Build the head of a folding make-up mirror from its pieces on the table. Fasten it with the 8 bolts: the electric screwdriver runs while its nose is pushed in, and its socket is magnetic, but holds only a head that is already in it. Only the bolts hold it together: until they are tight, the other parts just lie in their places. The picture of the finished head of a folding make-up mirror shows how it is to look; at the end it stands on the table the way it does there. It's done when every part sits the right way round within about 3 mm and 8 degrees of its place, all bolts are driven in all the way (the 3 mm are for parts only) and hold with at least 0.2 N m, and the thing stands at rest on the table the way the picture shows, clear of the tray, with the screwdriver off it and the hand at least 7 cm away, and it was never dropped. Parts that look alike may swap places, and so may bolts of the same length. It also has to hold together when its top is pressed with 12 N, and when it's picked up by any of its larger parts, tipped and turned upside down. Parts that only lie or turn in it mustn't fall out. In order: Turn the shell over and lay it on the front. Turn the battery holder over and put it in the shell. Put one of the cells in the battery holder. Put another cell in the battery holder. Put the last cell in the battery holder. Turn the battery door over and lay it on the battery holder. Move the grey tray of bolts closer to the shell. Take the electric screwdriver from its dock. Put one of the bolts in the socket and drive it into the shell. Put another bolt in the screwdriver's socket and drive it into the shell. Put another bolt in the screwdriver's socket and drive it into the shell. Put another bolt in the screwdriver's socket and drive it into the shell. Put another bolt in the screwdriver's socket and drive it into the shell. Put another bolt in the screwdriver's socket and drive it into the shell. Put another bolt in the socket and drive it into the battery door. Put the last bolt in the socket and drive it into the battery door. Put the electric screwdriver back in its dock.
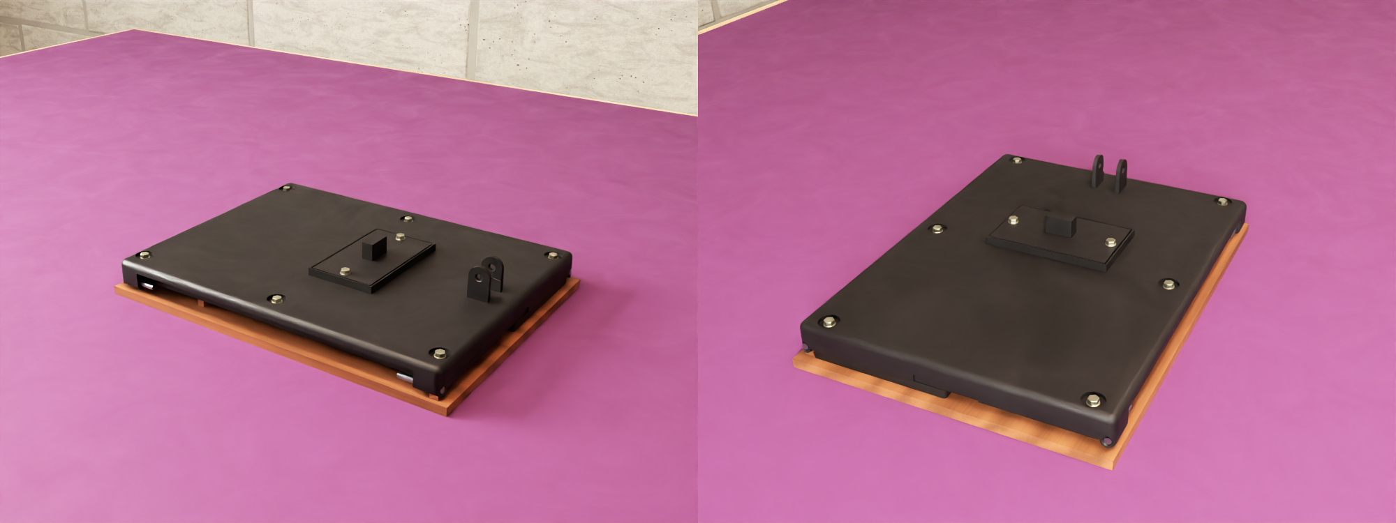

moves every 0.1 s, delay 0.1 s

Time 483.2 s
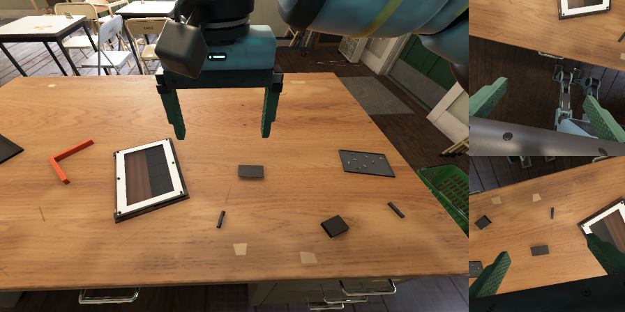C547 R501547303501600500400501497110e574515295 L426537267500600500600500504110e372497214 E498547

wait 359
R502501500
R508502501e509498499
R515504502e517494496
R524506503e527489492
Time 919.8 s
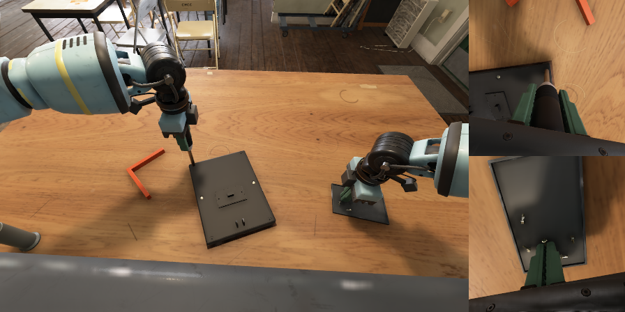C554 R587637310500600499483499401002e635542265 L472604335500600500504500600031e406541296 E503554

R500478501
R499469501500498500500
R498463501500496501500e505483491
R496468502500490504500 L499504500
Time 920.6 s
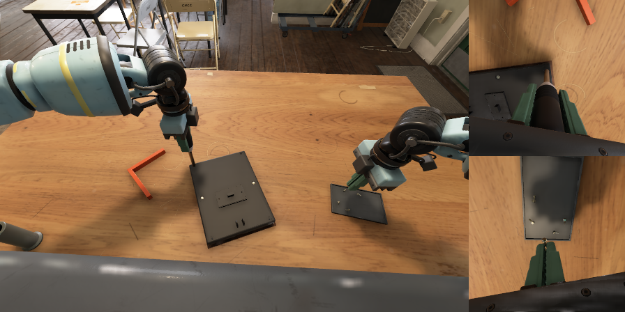C554 R583620312487599498515500401002e639538260 L472606336500600500504500600031e406542297 E503554

R487497502505472513500
R487498502506472513500 L500504500
R487497502507473514500
R488497502508473514500e502505498
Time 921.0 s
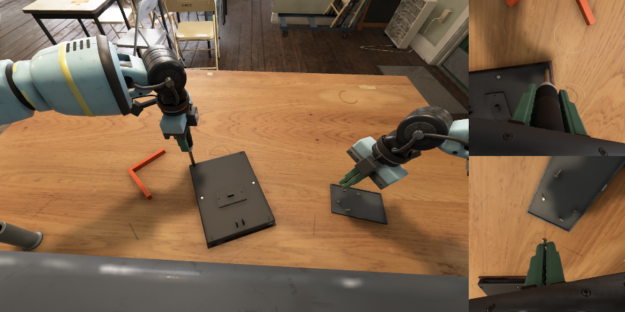C554 R577619312468595496553514417002e640542258 L472606336500600500504500600031e406542297 E503554

R488497502510474513500 L500504500
R488496502512474513500
R488495502513475514500
R488497502513476514500
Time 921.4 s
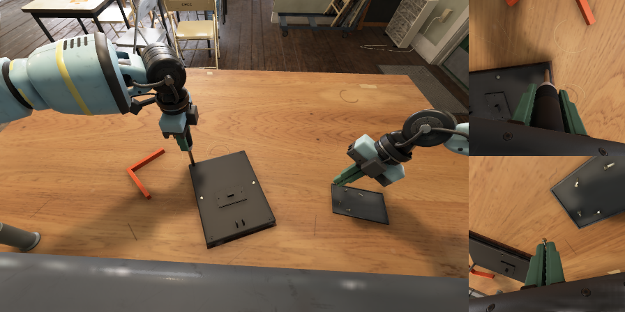C554 R572616312451587494576539447002e641543256 L472604335500600500504500600031e406541296 E503554

R488497502514476514500
R488496502516477515500
R488496502517478515500
R489496502518479514500
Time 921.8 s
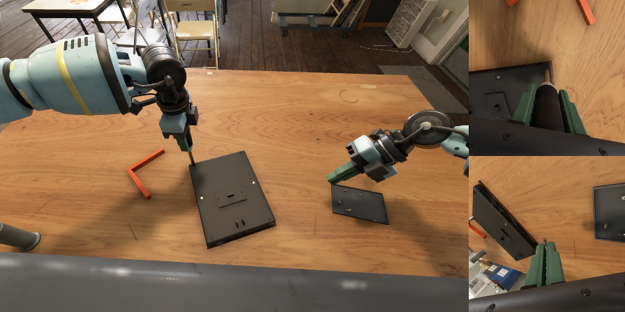C554 R566614313435576492576564487002e640549256 L472605335500600500504500600031e406541296 E503554

R488496502519479514500
R488495502520481515500
R489495501520482515500
R490495502521483515500
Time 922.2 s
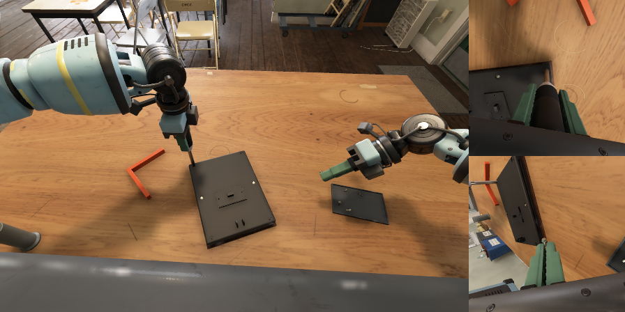C554 R561612314422562490557577528002e639555255 L472605335500600500504500600031e406541296 E503554

R489495502522484515500e496512502
R489495502523485515500
R489495502524486515500
R489495502524488516500
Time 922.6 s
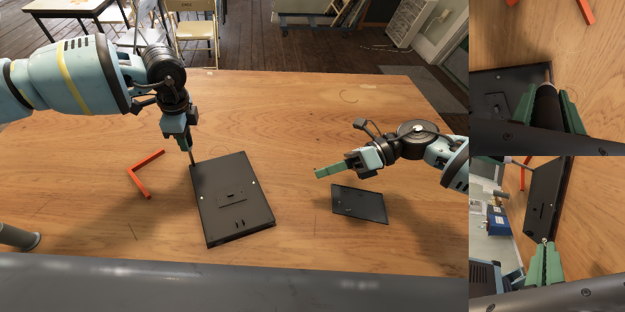C554 R556609315412546488528571565002e638561256 L472605335500600500504500600031e406541296 E503554

R489494503525489516500
R489495502525490515500
R490495502526492515500
R490495501526493516500
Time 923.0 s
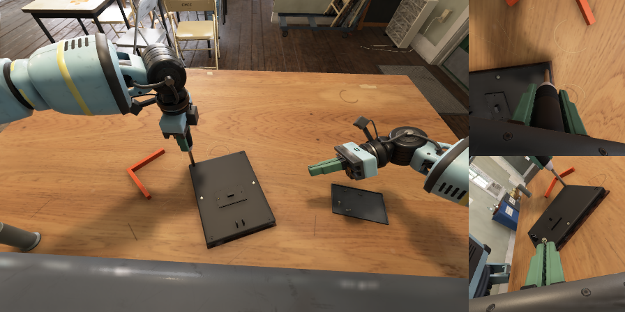C554 R552607316405528488502544590002e635569256 L472605335500600500504500600031e406541296 E503554

R491495502526494516500e492517502
R491496502523495514500
R493496502518497510500
R496497501512498507500
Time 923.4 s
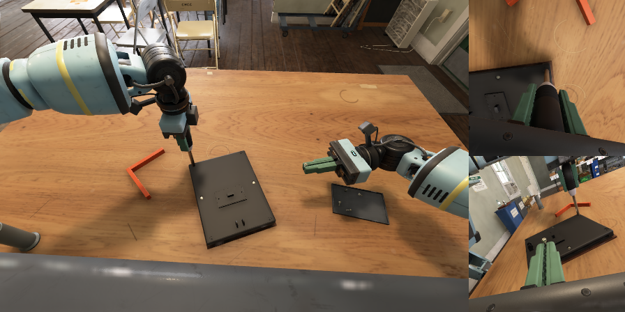C554 R548604316401511487488508599002e631575256 L472604335500600500504500600031e406541296 E503554

hold
hold
hold
hold
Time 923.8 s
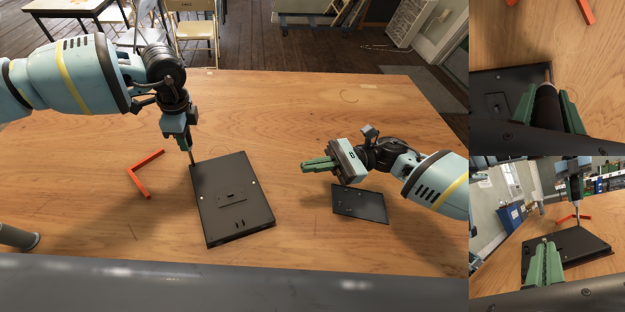C554 R547604316401508486486500599002e631577256 L472604335500600500504500600031e406541296 E503554

hold
L500501500500498500500
L500499500500496500500
L500499500500495500500
L500498500500496500500
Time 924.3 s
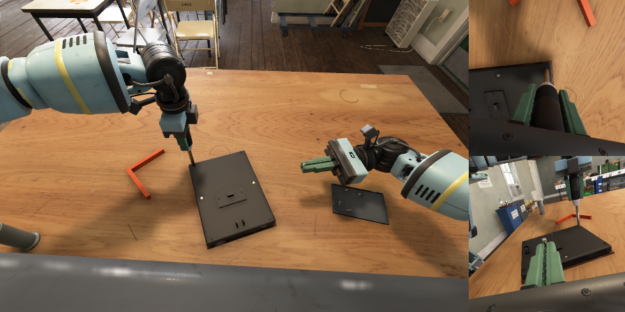C554 R547604316401508486486500599002e631576256 L472604335500600500499500600031e406541296 E503554

L500495500500498500500
R500500500 L500492499
L500493499
hold
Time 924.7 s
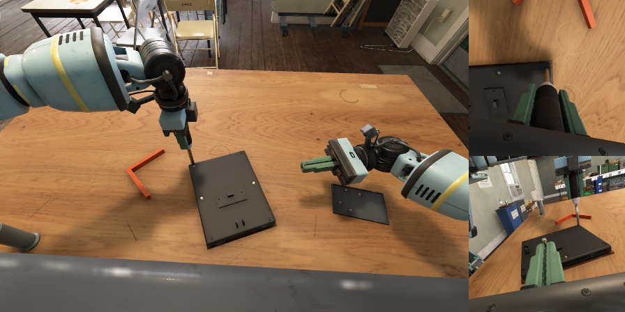C554 R547604316401508486486500599002e631576256 L472602335500600500497500600031e406540296 E503554

hold
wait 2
L500498500
L500495500
L500490500
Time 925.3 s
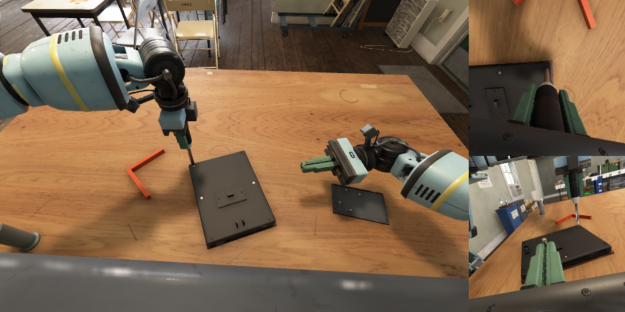C554 R547604316401508486486500599002e631576256 L472601335500600500497500600031e406539296 E503554

L500482500
L502476500e501485500
L508472498
L515471496
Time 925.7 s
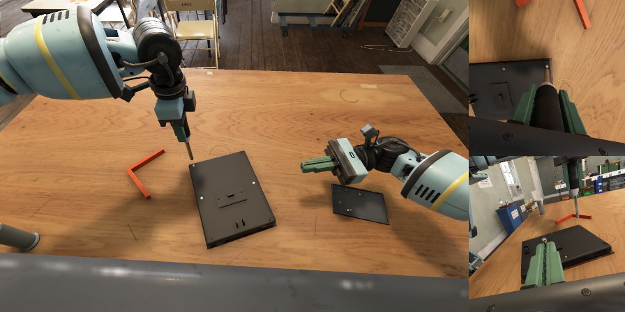C554 R547604316401508486486500599002e631576256 L473591335500600500497500600031e406534296 E503554

L525473493500501500500
L533477491
L539481489500502500500
R500500500 L542484487
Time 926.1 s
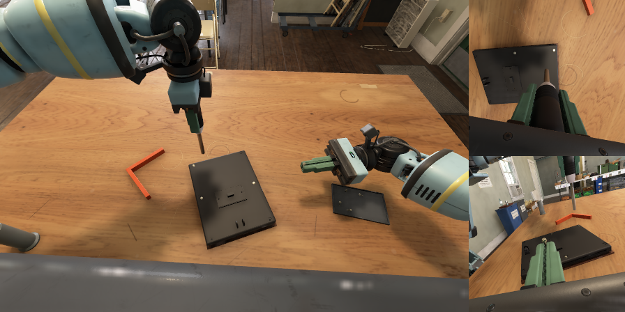C554 R547604316401508486486500599002e631576256 L487581331500600500499500600031e416529300 E503554

L542485487500501500500
R498500499 L542484488500502500500
R495500499 L542485489
R492501499 L543485489500502500500e539488502
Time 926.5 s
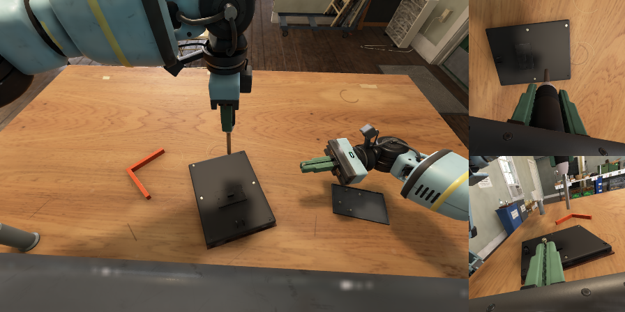C554 R546604316401508486486500599002e630577256 L506574325500600500501500600031e432525303 E503554

R489501499e497501502 L543486489
R486500498 L541489489
R483500498 L537492489501501499500
R481505497 L530500490
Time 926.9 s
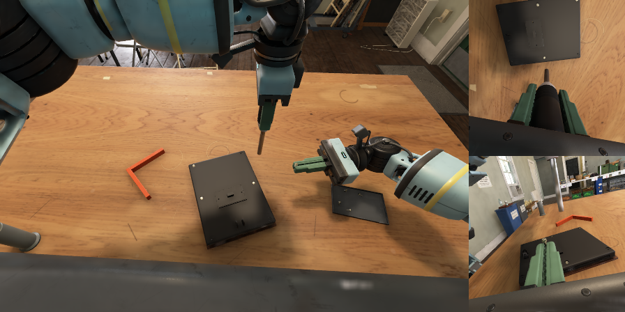C554 R540605315401508486486500599002e629578258 L524570321499600500503500600031e449521302 E503554

R484501499 L525499493
R487501499 L519502494
R490501499 L513503496500501500500
R494500499 L507502498
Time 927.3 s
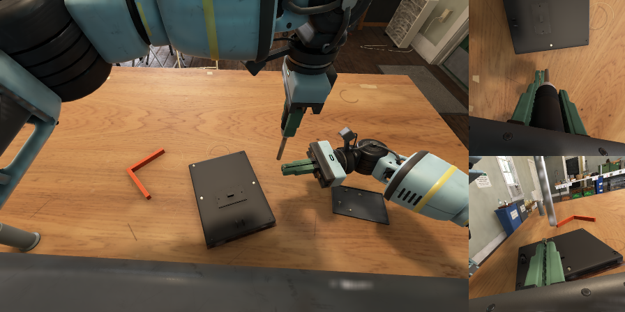C554 R534605315401508486486500599002e627579259 L532571318500600500504500600031e456521301 E503554

R498500499 L503501499
L501500500
hold
hold
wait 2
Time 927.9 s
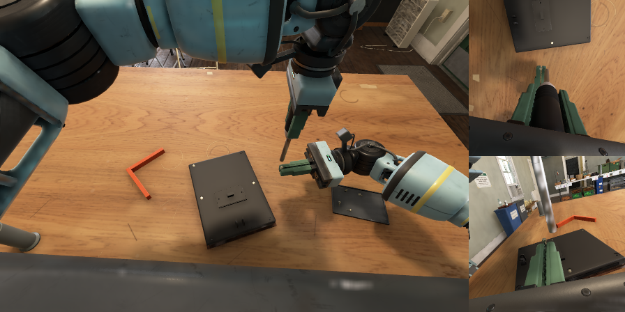C554 R533605315401508486486500599002e627580259 L533571318500600500504500600031e459522301 E503554

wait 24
L500499499
L501501496
L502502493
L502503493
L501503494
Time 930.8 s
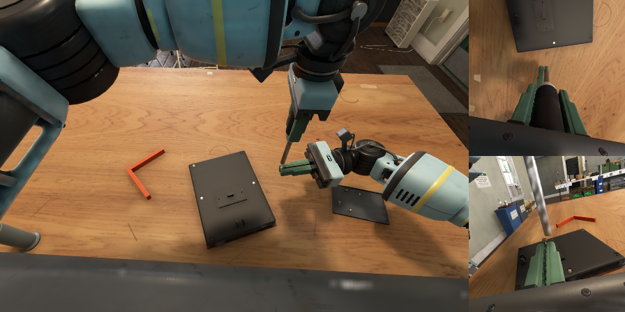C554 R533605315401508486486500599002e627580259 L534572316500600500504500600031e459522301 E503554

L500503496
L500502499
L500501500
L500501499
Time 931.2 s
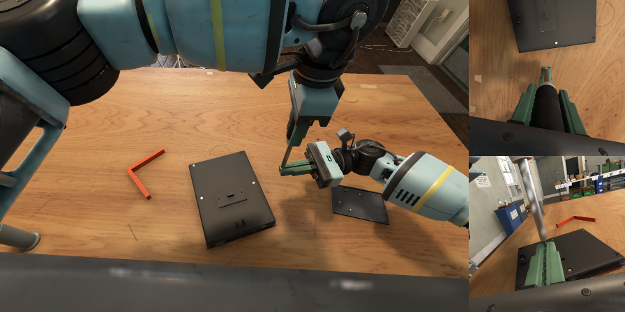C554 R533605315401508486486500599002e627580259 L534574315500600500504500600031e458523301 E503554

L500501498
L500500498
L500500499
L500501500
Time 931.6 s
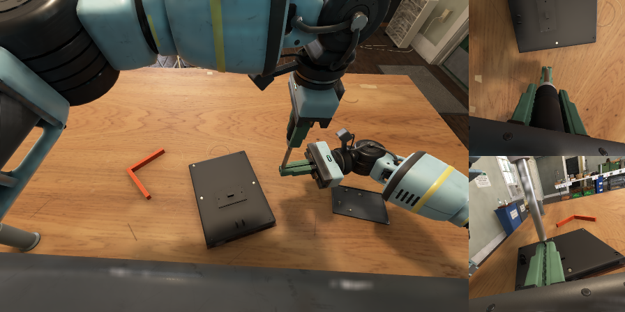C554 R533605315401508486486500599002e627580259 L534574314500600500504500600031e458523301 E503554

L500502500
L499503500
L499504500
L499505500
L500505500
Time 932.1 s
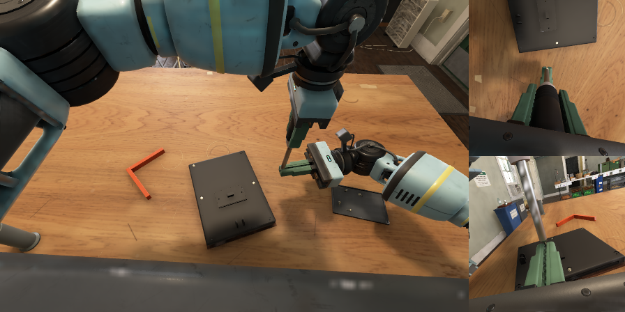C554 R534606315401508486486500599002e627580259 L534574314500600500504500600031e458523301 E503554

L500505500
L499506500
hold
L499504500
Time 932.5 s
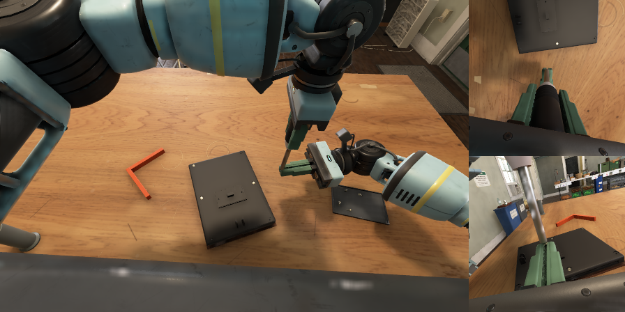C554 R534606315401508487486500599002e627580259 L534576315500600500504500600031e458524301 E503554

hold
L499503499
hold
L499500500
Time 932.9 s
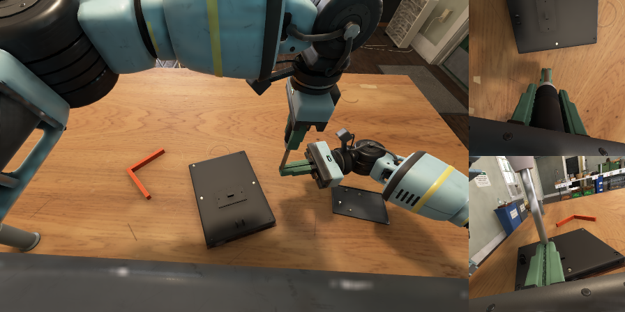C554 R533605315401508486486500599001e627580259 L534576314500600500504500600031e457524301 E503554

L500498500
L500498500
hold
R500500500
hold
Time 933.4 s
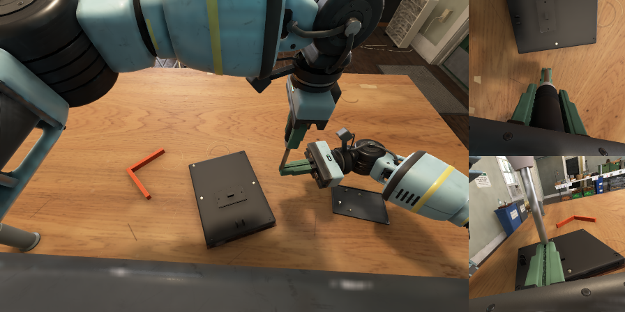C554 R533605315401508486486500599001e627580259 L534575315500600500504500600031e458523301 E503554

hold
hold
hold
hold
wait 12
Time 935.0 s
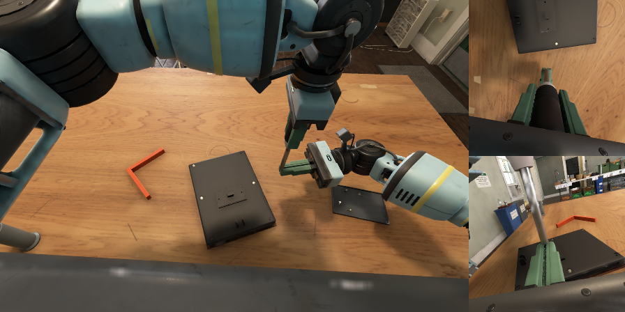C554 R533605315401508486486500599001e627580259 L534575315500600500504500600031e458523301 E503554

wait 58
R500500500500500500514
R500500500500500500508
hold
hold
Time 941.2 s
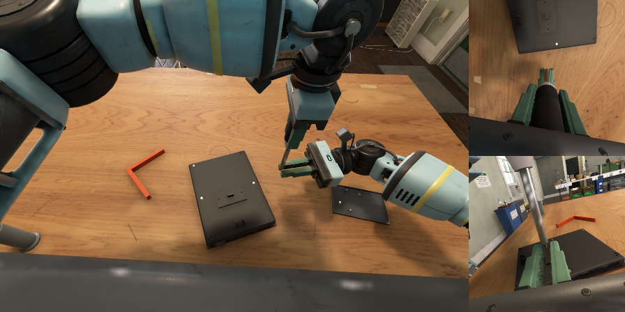C554 R533605315401508486486500599009e627580259 L533575315500600500504500600031e458524301 E503554

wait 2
L500498500
L500497500
R501500500 L500496499
R504500500 L499495498
R509499501 L498497493
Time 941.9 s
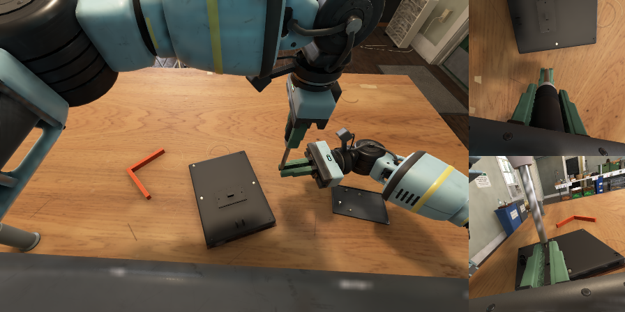C554 R534605315401508486486500599009e627580259 L534574314500600500504500600031e458523301 E503554

R514498501 L496502486
R519499502499501498500 L493510478
R524501502498501495500 L491519471
R527502502495501490500 L491526468
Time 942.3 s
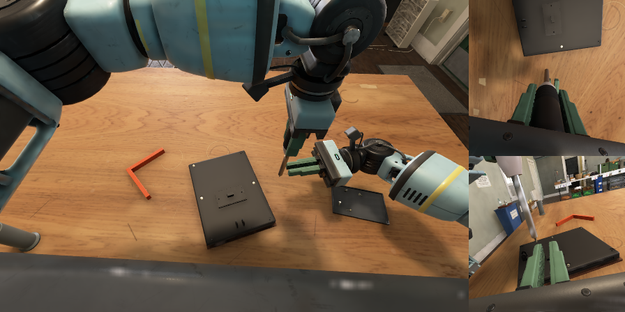C554 R541605315401510487487502599009e630577257 L531577307500600500504500600031e454524302 E503554

R528505499492502484500 L492529468
R530507498490504480500 L494529473
R531510497488505476500e516469495 L495528480
R531511497488506474500 L496524488
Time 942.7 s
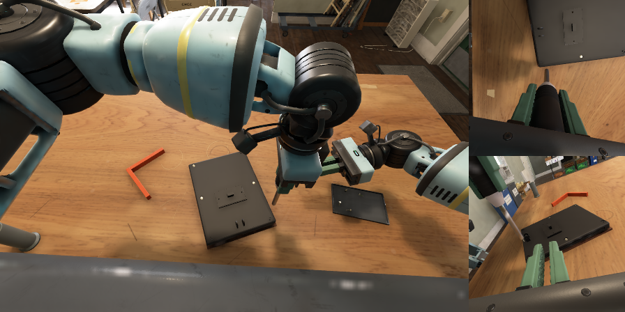C554 R554607315406533489494517598009e637566254 L528590294500600500504500600031e452530303 E503554

R531510496489508473500 L497519495
R532510496489510473500 L499512499
R533509497490511473500 L500506500
R533509497491512474500 L500502500
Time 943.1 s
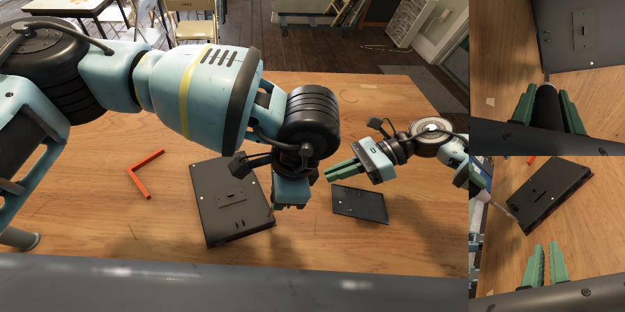C554 R568612314426567491517532593009e642555251 L527598292500600500504500600031e452533304 E503554

R534509497492513474500
R534508498493514474500
R533507500495515474500
R532506500496516474500
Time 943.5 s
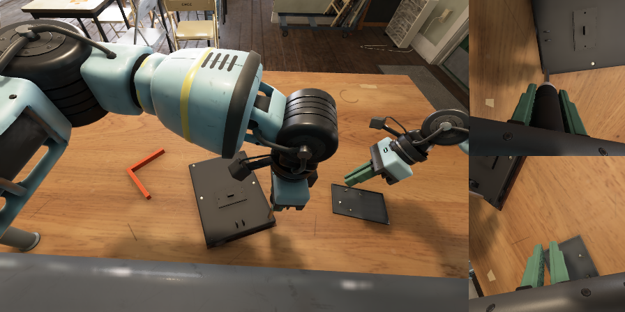C554 R583616313456590495548528583009e643549250 L527598292500600500504500600031e452534304 E503554

R533507499498516475500e500490502
R530509499499515478500
R524512498500512482500
R516517498500509487500
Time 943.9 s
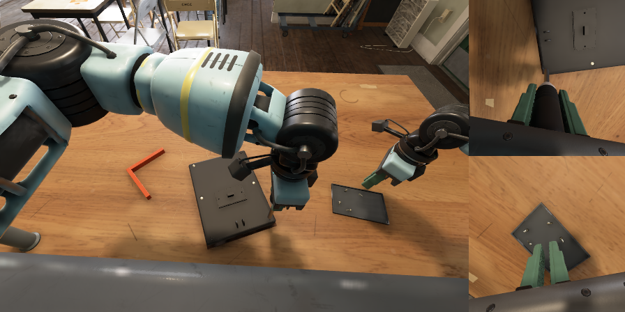C554 R597620313489599499573509568009e643547250 L527598292500600500504500600031e452534304 E503554

R509521499500505492500
R505523499500502496500
R502522499
R501517499
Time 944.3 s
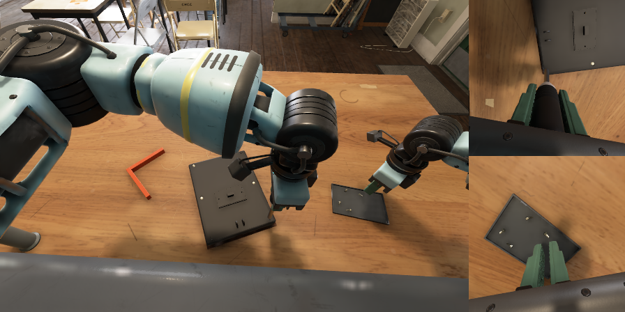C554 R601629312500600499578500563009e642550252 L527598292500600500504500600031e452534304 E503554

R500512500
R500507501
hold
hold
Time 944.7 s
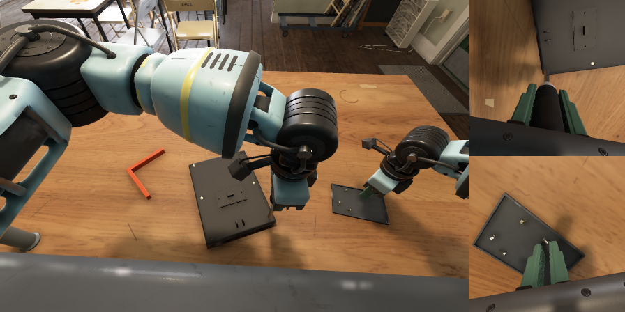C554 R601634312500600499578500563009e641552253 L527598292500600500504500600031e452534304 E503554

hold
hold
hold
hold
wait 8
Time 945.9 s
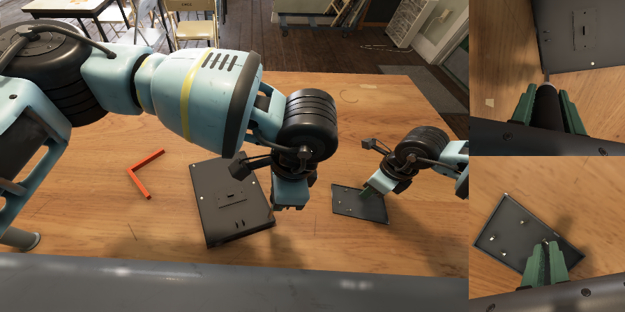C554 R601634312500600499578500563009e641552253 L527598292500600500504500600031e452534304 E503554

hold
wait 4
L500500500
R500504499 L501502500
R501508498 L502505499
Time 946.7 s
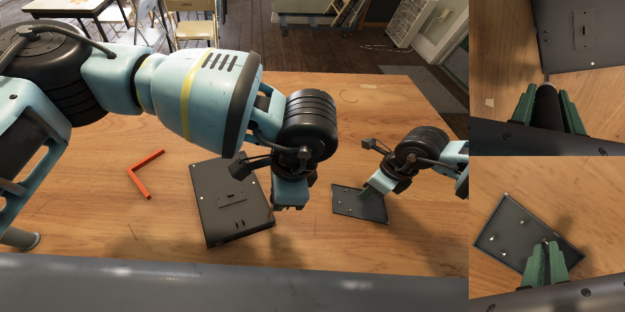C554 R601634312500600499578500563009e641552253 L527599292500600500504500600031e452534304 E503554

R501508498 L503506499
R500506499 L503506499
L501505500
R500501500500500499497 L500504500
